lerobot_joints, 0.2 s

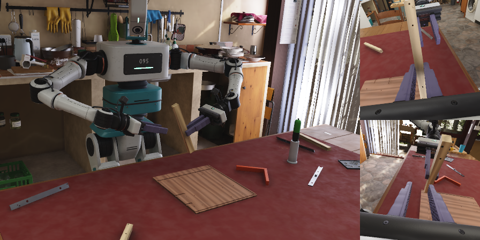R joints 67 57 -81 91 -25 54 -92, 474 -93 203, 0 96 -29, 100 0 0, 38. L joints 88 40 -108 85 -15 43 -92, 511 7 190, -1 -91 -41, -100 1 0, 18. Torso joints 345. Base. Camera 1737 -884 702, -78 55 -29, 56 83 5
{"right_j1.pos": 66.7, "right_j2.pos": 57.1, "right_j3.pos": -81.5, "right_j4.pos": 91.1, "right_j5.pos": -25.3, "right_j6.pos": 54.5, "right_j7.pos": -91.7, "right_grip.pos": 30, "left_j1.pos": 88.1, "left_j2.pos": 40.5, "left_j3.pos": -107.7, "left_j4.pos": 84.7, "left_j5.pos": -14.7, "left_j6.pos": 42.8, "left_j7.pos": -92.5, "left_grip.pos": 14, "t1.pos": 344.6, "forward.pos": 0.0, "left.pos": 0.0, "turn_left.pos": 0.0}

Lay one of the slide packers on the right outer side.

{"right_j1.pos": 70.9, "right_j2.pos": 59.2, "right_j3.pos": -84.3, "right_j4.pos": 93.2, "right_j5.pos": -31.4, "right_j6.pos": 55.1, "right_j7.pos": -86.2, "right_grip.pos": 30, "left_j1.pos": 96.1, "left_j2.pos": 36.9, "left_j3.pos": -114.3, "left_j4.pos": 84.9, "left_j5.pos": -20.4, "left_j6.pos": 41.6, "left_j7.pos": -83.4, "left_grip.pos": 0, "t1.pos": 344.3, "forward.pos": 0.0, "left.pos": 0.0, "turn_left.pos": 0.0}
